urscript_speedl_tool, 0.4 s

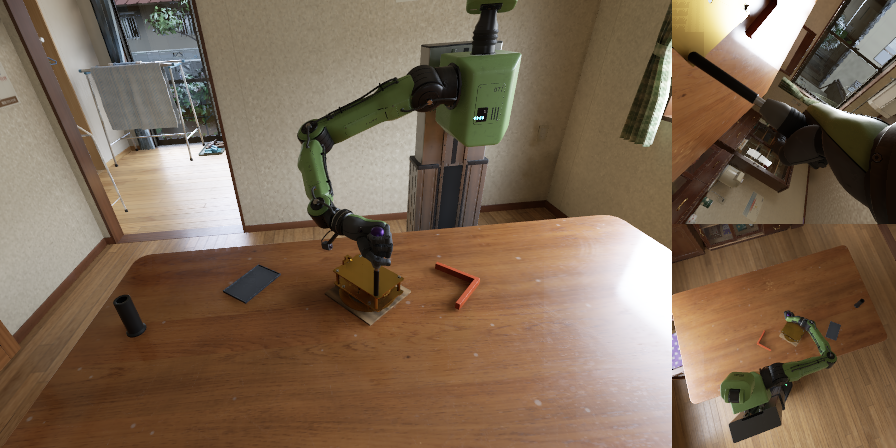R 73 456 610, 14 5 -99, 99 4 14, 0, tips 35 64 103, 20 37 68, 5 36 68, -9 33 62. Base. Camera 1440, -3 51 86, 100 6 0

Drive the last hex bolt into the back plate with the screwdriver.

speedl(in_tool([0.004, 0.000, 0.001, 0.01, 0.00, -0.01]), a=5)
rq_move(255)
set_thumb([0.000, 0.000, 0.000])
set_index([0.000, 0.000, 0.000])
set_middle([0.000, 0.000, 0.000])
set_ring([0.000, 0.000, 0.000])
set_base([0.000, 0.000, 0.000])
